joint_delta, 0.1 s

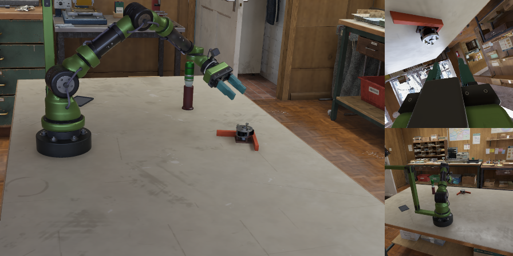R joints -12 48 18 78 -108 86 -72, 588 45 151, 51 -71 -48, 85 47 21, 46. Camera -49 -1558 633, 27 90 -34, 96 -27 5

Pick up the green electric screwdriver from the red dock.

R487513528389597589388507
